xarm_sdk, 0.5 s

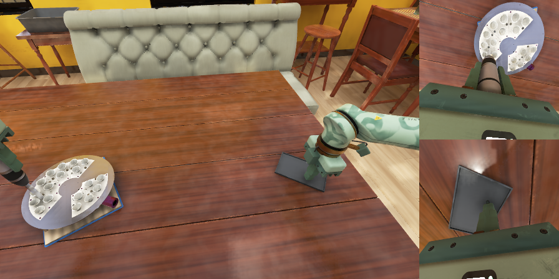R 487 -362 780, 0 5 -100, -100 2 0, 0. L 511 399 935, 1 0 -100, 1 -100 0, 32. Base. Head -8 46. Camera 177 -11 1301, 69 -10 -72, -14 -99 0
right.set_servo_cartesian([487.2, -361.6, 780.3, -180.0, 2.9, -91.0])
right.set_gripper_position(0)
left.set_servo_cartesian([511.1, 399.2, 935.5, 179.9, -0.4, 0.3])
left.set_gripper_position(248)
base.move(0.0, 0.0, 0.0)
head.move(-8.0, 45.6)

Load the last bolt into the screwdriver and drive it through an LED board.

right.set_servo_cartesian([486.7, -362.9, 786.2, -179.9, 2.9, -91.0])
right.set_gripper_position(309)
left.set_servo_cartesian([510.4, 398.6, 933.0, 179.9, -0.4, 0.3])
left.set_gripper_position(173)
